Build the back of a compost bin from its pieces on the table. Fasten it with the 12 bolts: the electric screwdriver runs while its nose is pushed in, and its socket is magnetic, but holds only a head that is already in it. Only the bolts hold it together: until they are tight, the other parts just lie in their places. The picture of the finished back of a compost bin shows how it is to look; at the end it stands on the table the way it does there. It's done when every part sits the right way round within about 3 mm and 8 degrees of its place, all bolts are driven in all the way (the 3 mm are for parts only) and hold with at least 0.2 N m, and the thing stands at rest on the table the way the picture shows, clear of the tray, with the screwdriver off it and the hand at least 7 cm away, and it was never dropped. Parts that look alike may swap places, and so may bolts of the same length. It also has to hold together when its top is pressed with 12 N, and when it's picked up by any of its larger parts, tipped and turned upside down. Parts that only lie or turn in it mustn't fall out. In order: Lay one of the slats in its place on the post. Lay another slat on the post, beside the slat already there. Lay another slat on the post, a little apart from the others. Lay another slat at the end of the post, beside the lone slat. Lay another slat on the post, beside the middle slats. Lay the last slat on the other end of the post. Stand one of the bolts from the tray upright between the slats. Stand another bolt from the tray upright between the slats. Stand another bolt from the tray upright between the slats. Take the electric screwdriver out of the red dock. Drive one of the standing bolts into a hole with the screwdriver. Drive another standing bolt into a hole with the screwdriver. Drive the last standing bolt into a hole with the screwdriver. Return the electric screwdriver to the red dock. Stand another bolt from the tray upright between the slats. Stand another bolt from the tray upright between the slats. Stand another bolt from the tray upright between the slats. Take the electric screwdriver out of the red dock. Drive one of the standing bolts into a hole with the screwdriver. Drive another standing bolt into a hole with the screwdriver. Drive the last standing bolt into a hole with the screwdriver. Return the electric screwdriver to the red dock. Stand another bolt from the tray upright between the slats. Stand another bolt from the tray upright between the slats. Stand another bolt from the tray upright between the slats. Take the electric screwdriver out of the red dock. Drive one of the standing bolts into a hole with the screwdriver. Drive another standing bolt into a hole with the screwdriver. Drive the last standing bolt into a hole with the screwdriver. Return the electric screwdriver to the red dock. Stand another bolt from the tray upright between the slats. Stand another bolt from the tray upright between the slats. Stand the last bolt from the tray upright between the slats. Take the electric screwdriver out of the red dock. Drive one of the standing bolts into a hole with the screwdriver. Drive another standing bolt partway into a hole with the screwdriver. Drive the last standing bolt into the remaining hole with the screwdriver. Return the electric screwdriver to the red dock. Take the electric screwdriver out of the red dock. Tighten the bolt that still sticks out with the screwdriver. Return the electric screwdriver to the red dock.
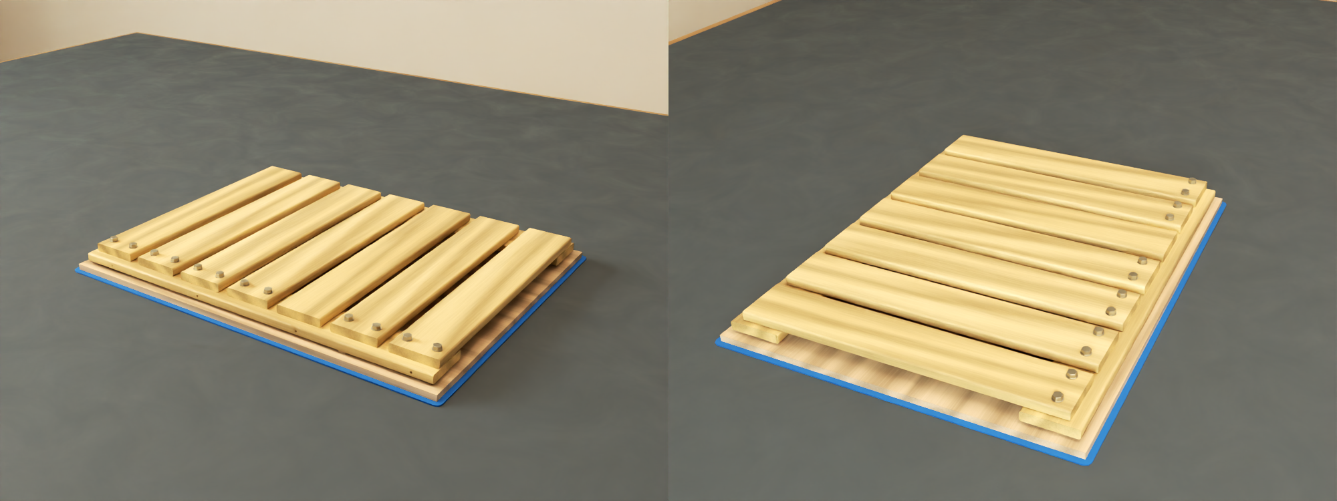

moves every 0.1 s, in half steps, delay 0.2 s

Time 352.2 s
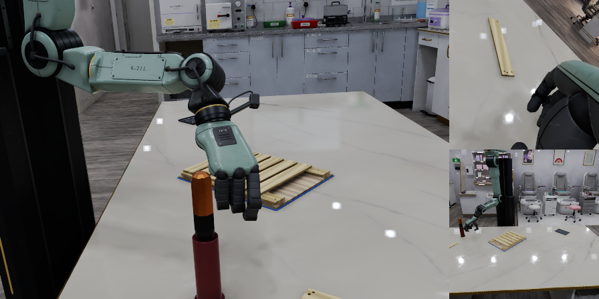C519 R502587432501600502530501405030t521522629i522590630m508553589r487548580e407522490

R498406501
R499404498
R502402499
R503404500
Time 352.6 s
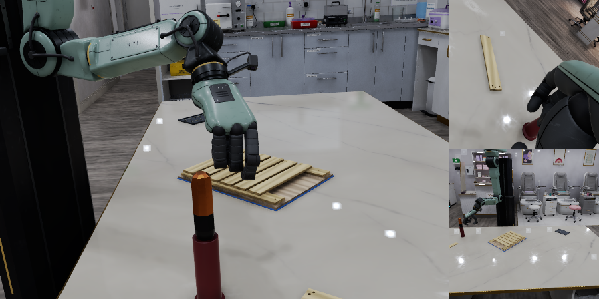C519 R501567432501600501530501405030t521522629i522590630m508553589r487548580e407522490

R504408502
R501422502
R500444500
R499468498
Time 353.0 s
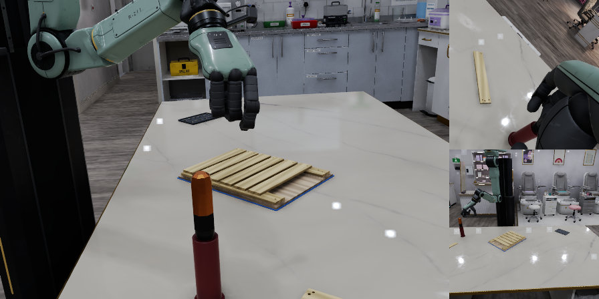C519 R502547433501600501530501405030t521522629i522590630m508553589r487548580e413522487

R499486498
hold
hold
hold
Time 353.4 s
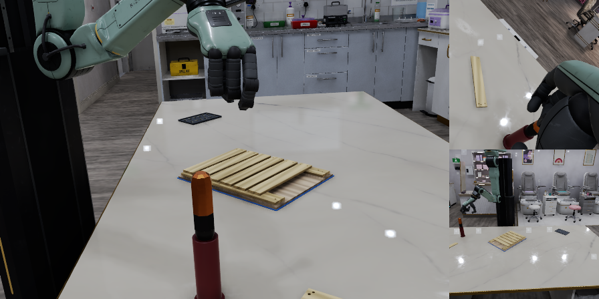C519 R502543432501600502530501405030t521522629i522590630m508553589r487548580e415523487

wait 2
R500504500
R500512500e502512499
R500522500e502526499
R500532500e502536499
R502540499e502542499
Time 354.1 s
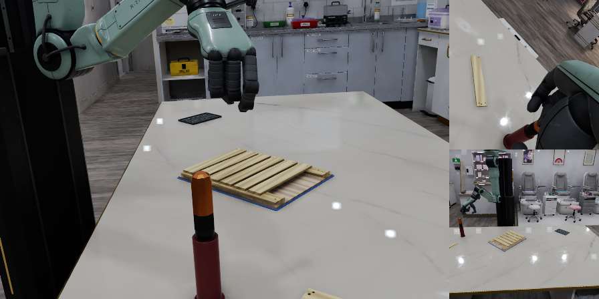C519 R502545432501600502530501405030t521522629i522590630m508553589r487548580e415525487

R500548500e502550499
R500556500e502558499
R500562500e502568499
R500566500e504578499
